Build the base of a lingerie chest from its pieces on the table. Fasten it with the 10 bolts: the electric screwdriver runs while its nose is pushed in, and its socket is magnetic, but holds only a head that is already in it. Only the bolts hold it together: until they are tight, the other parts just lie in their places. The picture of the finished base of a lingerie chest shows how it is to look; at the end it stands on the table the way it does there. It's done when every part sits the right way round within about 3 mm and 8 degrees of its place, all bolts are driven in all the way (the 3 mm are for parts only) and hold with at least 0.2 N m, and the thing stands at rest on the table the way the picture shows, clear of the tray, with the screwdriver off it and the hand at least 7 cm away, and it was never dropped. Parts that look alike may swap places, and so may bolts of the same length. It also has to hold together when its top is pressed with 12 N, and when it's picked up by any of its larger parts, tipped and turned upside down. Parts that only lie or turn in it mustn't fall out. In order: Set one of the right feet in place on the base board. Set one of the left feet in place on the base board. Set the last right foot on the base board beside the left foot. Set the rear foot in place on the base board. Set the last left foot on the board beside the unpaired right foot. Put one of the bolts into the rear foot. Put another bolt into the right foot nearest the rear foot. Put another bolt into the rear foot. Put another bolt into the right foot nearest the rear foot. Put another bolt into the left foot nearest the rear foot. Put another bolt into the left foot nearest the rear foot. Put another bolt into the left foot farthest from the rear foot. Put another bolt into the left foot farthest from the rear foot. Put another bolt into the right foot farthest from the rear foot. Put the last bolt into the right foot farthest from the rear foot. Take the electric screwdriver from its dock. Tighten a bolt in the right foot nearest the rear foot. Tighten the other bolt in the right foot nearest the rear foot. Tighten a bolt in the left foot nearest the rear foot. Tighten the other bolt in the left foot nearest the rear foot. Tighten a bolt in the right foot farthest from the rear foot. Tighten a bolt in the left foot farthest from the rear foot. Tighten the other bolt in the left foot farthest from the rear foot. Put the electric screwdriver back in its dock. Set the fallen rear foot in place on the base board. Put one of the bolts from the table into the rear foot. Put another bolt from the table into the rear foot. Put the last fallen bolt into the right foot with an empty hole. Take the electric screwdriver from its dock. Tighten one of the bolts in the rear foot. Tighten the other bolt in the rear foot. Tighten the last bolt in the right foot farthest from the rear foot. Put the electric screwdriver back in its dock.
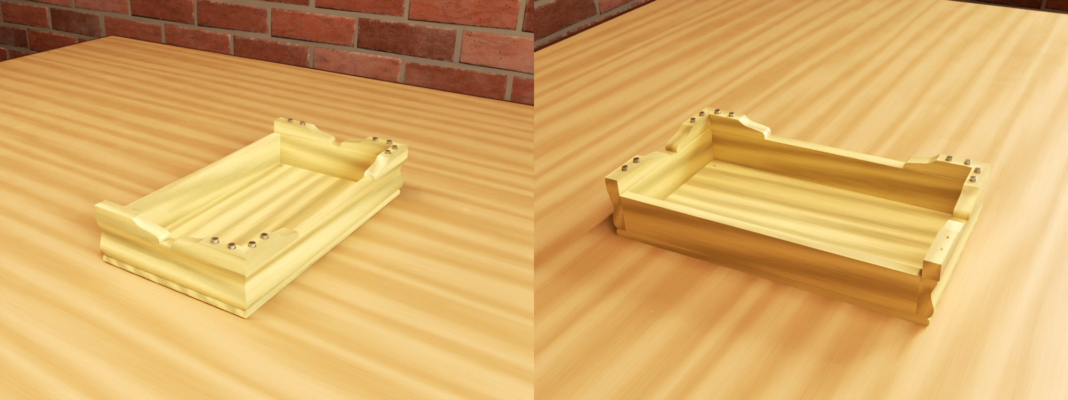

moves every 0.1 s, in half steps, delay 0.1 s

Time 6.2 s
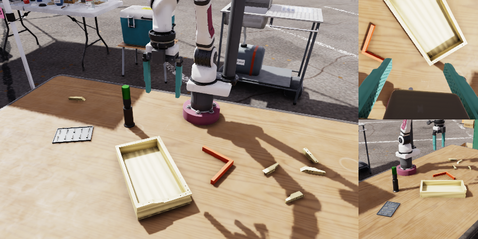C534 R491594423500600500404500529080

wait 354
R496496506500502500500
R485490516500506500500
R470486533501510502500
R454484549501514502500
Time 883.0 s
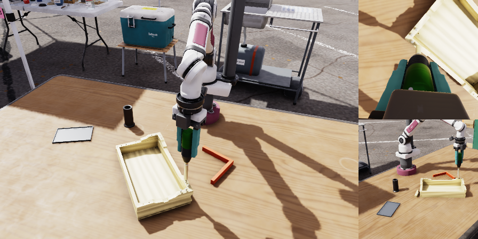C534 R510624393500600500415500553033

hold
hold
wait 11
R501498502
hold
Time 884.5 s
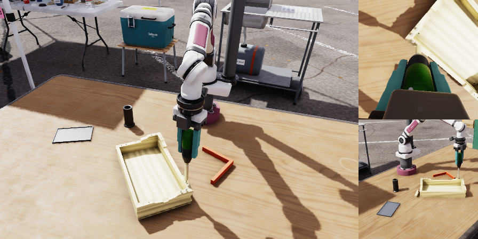C534 R510624392500600500415500553033

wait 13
R500500500
R500504500
R500508500
R500510500
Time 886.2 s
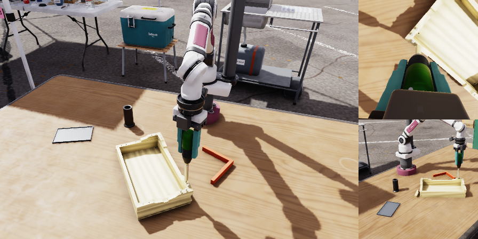C534 R510625393500600500415500553033

R500510500
R501510502
hold
R501508502
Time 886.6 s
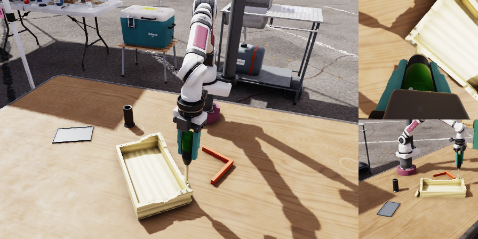C534 R510626393500600499415500553033

hold
R500506500
R500506500
R500508500
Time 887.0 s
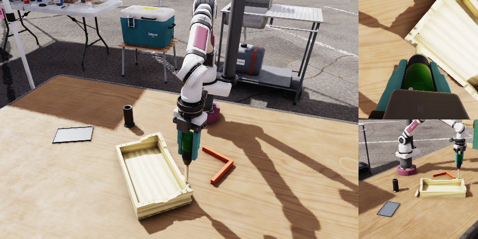C534 R510626393500600500415500553033

hold
hold
R500508500
hold
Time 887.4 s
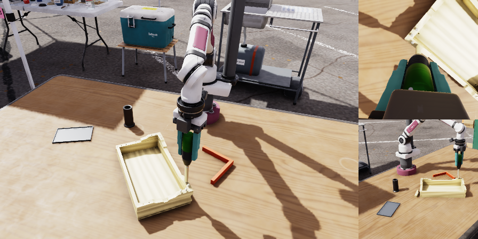C534 R510627393500600500415500553033

hold
hold
R500508500
hold
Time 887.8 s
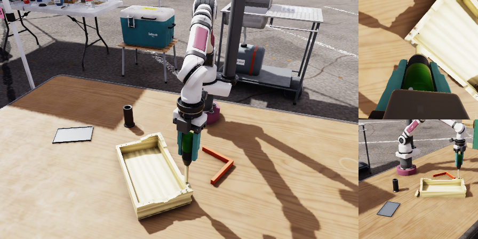C534 R510627393500600500415500553033

hold
hold
R500508500
hold
